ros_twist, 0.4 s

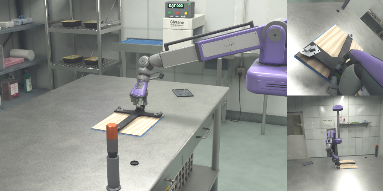R 658 56 27, 0 -10 -99, 1 99 -10, 3, tips 18 31 104, 18 65 105, 7 33 74, -8 30 67, -17 31 60. Base. Camera -70 1789 652, 37 -89 -28, -92 -38 -1

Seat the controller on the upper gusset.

twist: {linear: {x: -0.001, y: 0.002, z: -0.006}, angular: {x: 0.02, y: -0.03, z: 0.00}}
gripper: {position: 0.000}
thumb: {thumb_x: 0.000, thumb_y: 0.000, thumb_z: 0.000}
index: {index_x: 0.000, index_y: 0.000, index_z: 0.000}
middle: {middle_x: 0.000, middle_y: 0.000, middle_z: 0.000}
ring: {ring_x: 0.000, ring_y: 0.000, ring_z: 0.000}
little: {little_x: 0.000, little_y: 0.000, little_z: 0.000}
cmd_vel: {linear: {x: 0.000, y: 0.000}, angular: {z: 0.000}}
